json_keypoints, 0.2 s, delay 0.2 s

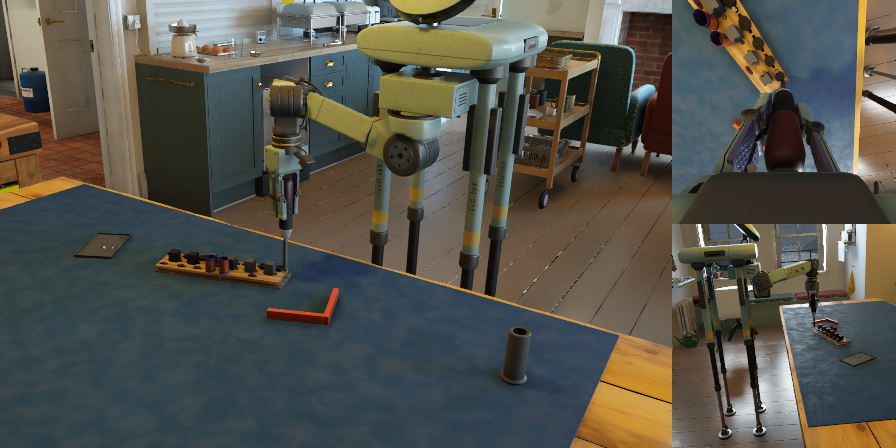R 542 -157 176, 1 0 -100, -96 28 -1, 30. Base. Camera 1696 678 707, -79 -48 -37, -53 85 2
{"arm": {"points": [540.8, -157.8, 296.1, 566.0, -164.4, 176.3, 517.7, -150.3, 176.0]}, "base": [0.0, 0.0, 0.000]}

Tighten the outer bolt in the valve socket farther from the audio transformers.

{"arm": {"points": [541.7, -157.5, 289.8, 551.7, -160.0, 169.8, 531.9, -154.3, 169.8]}, "base": [0.0, -0.1, 0.000]}
